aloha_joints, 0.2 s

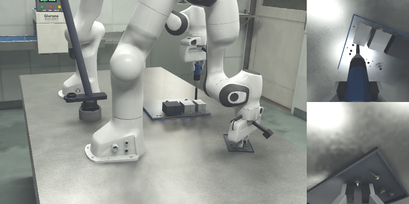R joints -22 25 5 145 -11 11 -125, 492 -471 16, 0 0 -100, -88 -48 0, 10. L joints 50 16 -9 116 8 45 -39, 509 -45 214, 0 -8 -100, -97 -26 2, 30. Camera -304 -1487 591, 36 88 -32, 93 -37 3
[0.874, 0.283, -0.156, 2.033, 0.144, 0.777, -0.682, 0.38, -0.379, 0.437, 0.089, 2.524, -0.191, 0.183, -2.186, 0.13]

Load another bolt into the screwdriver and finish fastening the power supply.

[0.877, 0.284, -0.156, 2.029, 0.141, 0.781, -0.677, 0.00, -0.379, 0.437, 0.089, 2.524, -0.191, 0.184, -2.186, 0.13]
